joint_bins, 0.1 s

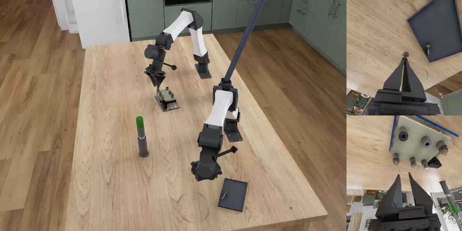R joints 39 15 96 41 89 -2, 384 -41 91, 35 30 -89, -65 76 0, 22. L joints -62 43 56 84 81 -45, 247 660 70, 11 -13 -99, -29 94 -16, 4. Camera 510 1535 1064, -11 -79 -60, -99 16 -4

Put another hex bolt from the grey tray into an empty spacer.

134 130 128 118 129 124 76 133 120 139 127 122 144 0
